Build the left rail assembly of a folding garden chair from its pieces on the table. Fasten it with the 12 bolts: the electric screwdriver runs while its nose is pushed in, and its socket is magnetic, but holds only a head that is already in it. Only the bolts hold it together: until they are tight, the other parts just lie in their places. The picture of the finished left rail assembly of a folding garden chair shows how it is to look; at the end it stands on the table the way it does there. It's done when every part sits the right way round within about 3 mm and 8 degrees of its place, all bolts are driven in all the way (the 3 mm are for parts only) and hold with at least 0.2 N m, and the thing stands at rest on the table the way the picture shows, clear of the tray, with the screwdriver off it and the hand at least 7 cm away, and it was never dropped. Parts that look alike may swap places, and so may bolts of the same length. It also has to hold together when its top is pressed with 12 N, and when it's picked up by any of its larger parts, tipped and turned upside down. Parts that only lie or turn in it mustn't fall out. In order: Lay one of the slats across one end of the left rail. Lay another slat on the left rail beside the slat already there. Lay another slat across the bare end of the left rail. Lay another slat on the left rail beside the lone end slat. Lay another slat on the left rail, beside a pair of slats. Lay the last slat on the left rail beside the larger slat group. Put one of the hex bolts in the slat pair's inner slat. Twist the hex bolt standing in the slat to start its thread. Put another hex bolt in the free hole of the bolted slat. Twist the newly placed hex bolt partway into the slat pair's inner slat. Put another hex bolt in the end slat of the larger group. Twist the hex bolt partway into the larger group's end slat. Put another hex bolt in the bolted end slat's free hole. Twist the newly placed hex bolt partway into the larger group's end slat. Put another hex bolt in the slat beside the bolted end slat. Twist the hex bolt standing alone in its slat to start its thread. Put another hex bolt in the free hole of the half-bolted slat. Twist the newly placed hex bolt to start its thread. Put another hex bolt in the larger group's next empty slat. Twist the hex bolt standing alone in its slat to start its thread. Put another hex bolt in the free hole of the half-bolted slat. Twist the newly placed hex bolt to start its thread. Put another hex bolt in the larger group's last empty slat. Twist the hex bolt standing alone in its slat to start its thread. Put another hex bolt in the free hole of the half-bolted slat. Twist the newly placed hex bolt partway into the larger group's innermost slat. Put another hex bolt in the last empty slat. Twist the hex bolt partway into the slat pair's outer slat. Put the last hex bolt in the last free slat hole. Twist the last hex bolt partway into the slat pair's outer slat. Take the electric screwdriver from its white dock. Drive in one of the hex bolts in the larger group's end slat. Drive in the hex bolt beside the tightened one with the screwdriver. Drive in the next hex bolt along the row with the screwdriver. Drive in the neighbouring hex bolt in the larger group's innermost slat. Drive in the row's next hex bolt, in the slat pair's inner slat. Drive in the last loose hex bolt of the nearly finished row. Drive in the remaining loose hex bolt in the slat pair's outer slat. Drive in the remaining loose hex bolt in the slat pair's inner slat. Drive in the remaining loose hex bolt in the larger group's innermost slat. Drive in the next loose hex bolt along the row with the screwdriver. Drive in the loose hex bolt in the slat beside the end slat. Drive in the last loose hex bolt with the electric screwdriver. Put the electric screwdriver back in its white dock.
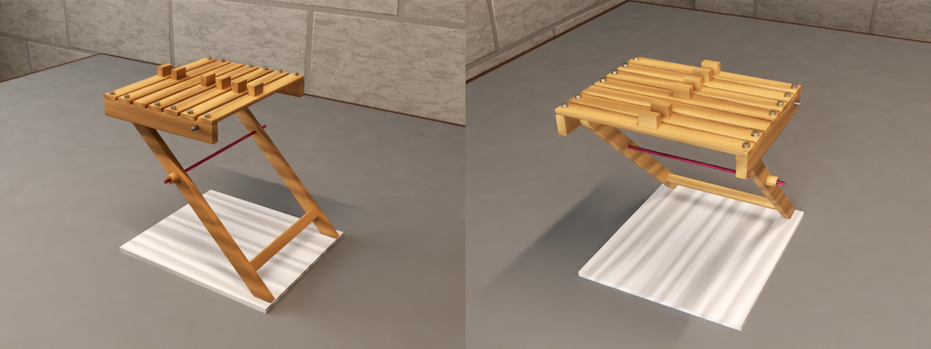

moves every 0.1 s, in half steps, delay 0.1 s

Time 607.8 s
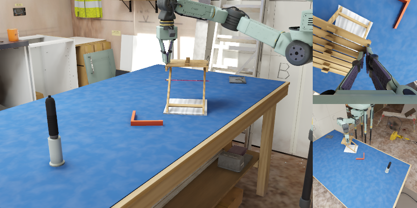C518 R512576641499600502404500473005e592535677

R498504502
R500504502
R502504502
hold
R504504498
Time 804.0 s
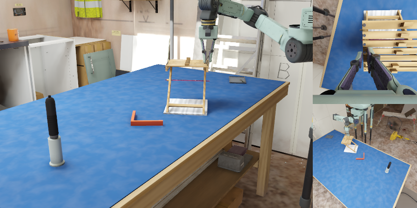C518 R559576645501600502400501504012e624537701

R498500500500452500500
R498500498500472500488
R498500498500488500500
R500500500
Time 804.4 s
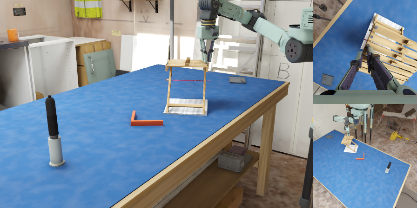C518 R558576645500600502403501475012e623540701

hold
hold
R500502500
R500504500
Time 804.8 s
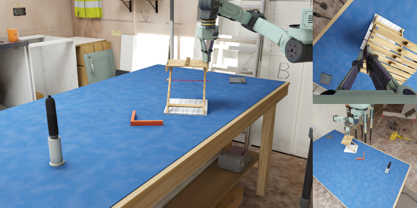C518 R558576645500600502404501473005e623540701

R500506500
hold
R500504500
R500504500500508500500
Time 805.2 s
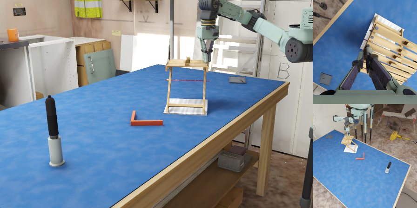C518 R558576645500600502404501473005e623540701

R502504500500540500500
R504504502500572500500
R504502500500586498500
R504504500500590498500
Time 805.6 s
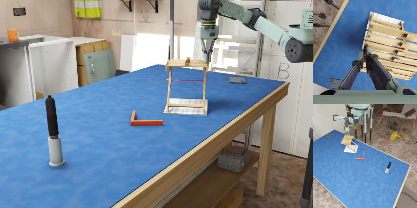C518 R559576645501600502400501508005e625535701

R504504500500588500500
R504504498502588500500
R504504498502592500500
R502504498500592500500
